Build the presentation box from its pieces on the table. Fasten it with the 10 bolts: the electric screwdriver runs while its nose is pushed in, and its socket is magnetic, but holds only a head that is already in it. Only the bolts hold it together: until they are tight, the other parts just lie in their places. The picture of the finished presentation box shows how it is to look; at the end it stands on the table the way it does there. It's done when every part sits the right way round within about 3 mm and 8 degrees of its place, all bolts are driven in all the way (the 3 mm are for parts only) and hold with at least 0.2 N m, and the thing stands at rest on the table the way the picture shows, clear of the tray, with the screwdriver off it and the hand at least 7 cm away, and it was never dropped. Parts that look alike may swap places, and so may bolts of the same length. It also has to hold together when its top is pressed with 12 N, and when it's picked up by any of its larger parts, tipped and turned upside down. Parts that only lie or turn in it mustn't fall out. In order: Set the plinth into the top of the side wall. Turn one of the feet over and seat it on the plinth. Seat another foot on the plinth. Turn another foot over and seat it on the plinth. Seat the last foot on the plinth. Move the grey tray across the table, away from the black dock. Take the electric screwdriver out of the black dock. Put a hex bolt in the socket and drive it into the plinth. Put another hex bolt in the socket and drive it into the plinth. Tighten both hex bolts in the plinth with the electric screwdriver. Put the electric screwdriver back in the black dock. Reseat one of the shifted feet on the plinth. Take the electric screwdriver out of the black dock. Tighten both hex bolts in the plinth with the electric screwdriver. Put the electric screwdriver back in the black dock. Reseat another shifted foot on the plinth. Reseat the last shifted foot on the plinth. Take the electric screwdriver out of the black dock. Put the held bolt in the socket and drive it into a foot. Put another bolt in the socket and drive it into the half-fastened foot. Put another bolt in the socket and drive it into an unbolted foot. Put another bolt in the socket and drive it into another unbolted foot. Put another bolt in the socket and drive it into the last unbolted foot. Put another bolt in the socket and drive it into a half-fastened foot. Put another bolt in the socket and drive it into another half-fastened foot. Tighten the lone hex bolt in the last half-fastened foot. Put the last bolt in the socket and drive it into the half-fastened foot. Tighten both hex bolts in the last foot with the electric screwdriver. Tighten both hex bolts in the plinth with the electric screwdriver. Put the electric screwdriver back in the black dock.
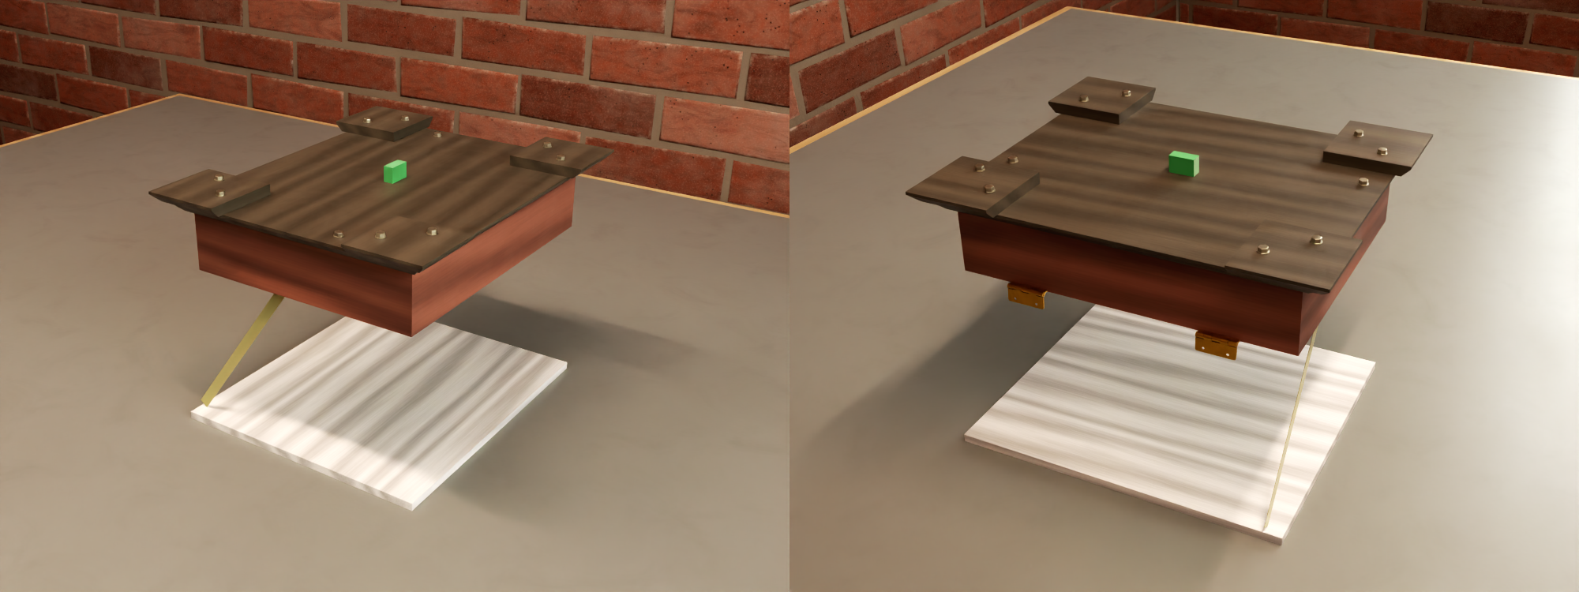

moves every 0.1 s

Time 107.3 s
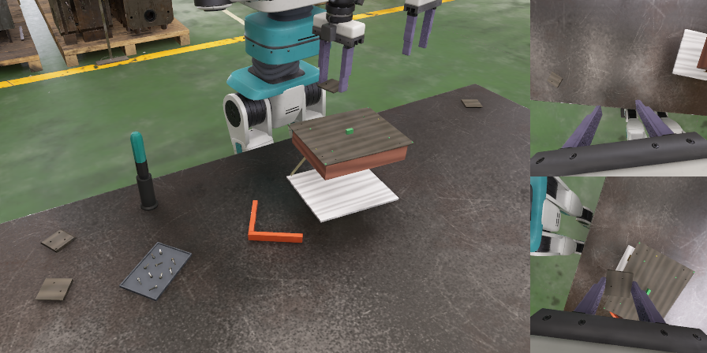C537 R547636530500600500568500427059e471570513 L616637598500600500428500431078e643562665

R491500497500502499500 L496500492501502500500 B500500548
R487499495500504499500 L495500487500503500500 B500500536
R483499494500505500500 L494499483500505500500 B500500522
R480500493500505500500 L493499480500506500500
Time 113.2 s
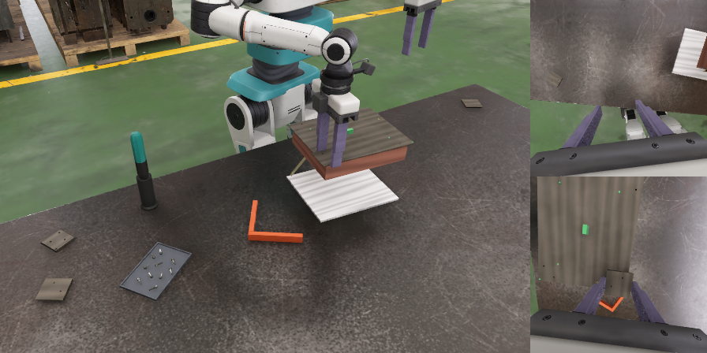C537 R537656474499600500538500408059e470582507 L615637596500600500426500432078e639559666

hold
R500502502
R499501502
R499501501
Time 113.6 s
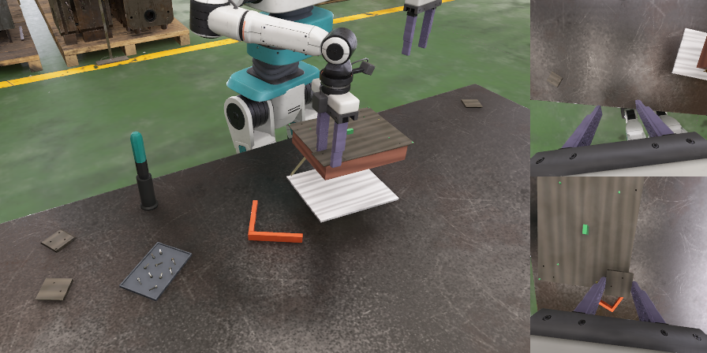C537 R537656474500600500538500408059e470583507 L615637595500600500426500432078e639559666

hold
R499501500
hold
hold
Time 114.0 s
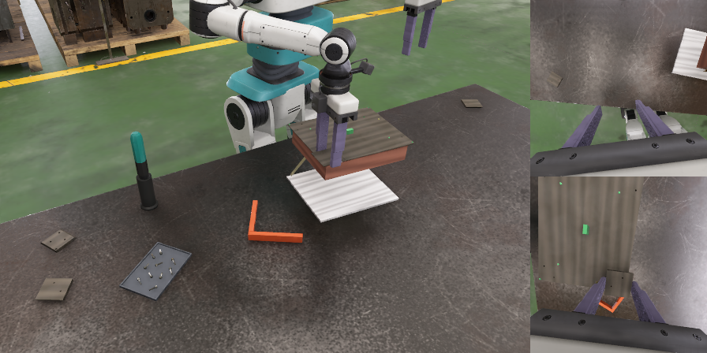C537 R537656474500600500538500408059e469583507 L615637596500600500426500432078e639559666

R500501500
hold
hold
R500500500
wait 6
R500499500
R500499499500500500514
R500499499500500500512
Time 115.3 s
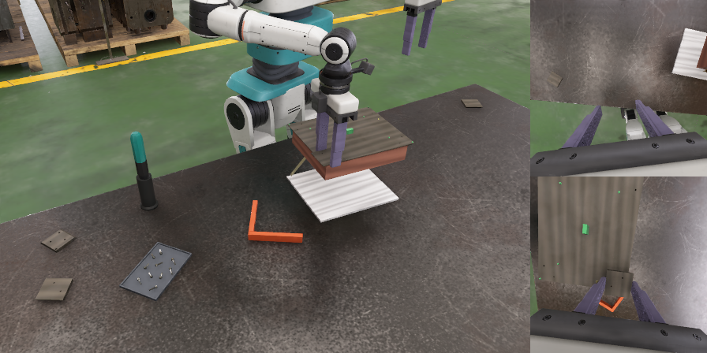C537 R537655474500600500538500408059e470583507 L615637596500600500426500432078e639559666

hold
hold
hold
hold
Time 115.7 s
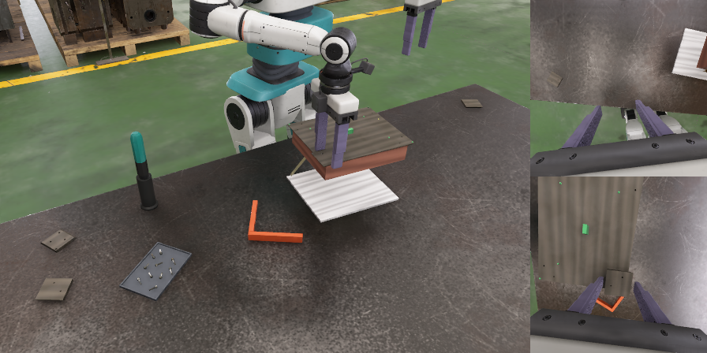C537 R537655474500600500538500408071e470582507 L615637596500600500426500432078e639559666

hold
R500496500
R501491501
R501486501
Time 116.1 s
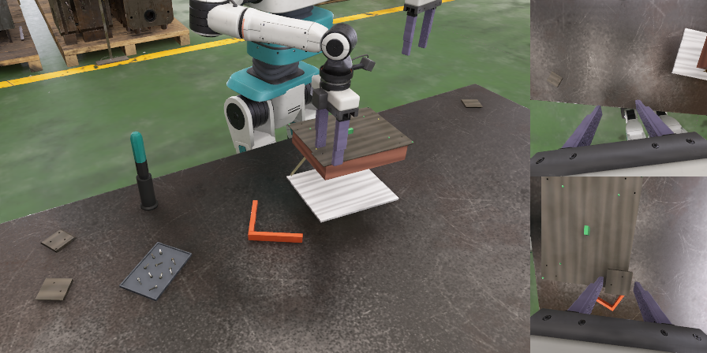C537 R537653474500600500538500408071e470582507 L615637595500600500426500432078e639559666

R500484500
R500488500
R500495500
R500499500
